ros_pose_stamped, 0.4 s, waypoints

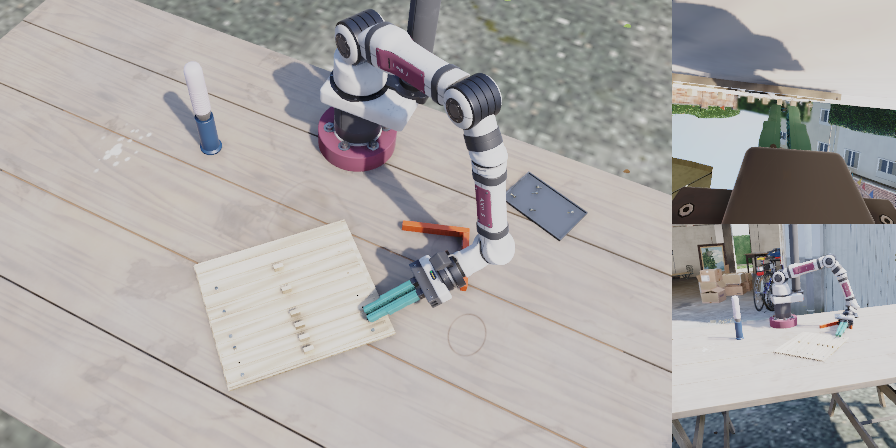R 372 214 30, 69 -62 -37, 65 76 -3, 6. Camera 862 392 1091, -49 -25 -83, -46 89 0
pose: {position: {x: 0.3716, y: 0.2138, z: 0.0297}, orientation: {x: 0.282, y: 0.778, z: -0.207, w: 0.521}}
gripper: {position: 0.0059}

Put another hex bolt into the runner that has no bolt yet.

pose: {position: {x: 0.3729, y: 0.2135, z: 0.0273}, orientation: {x: 0.280, y: 0.779, z: -0.207, w: 0.522}}
gripper: {position: 0.0001}
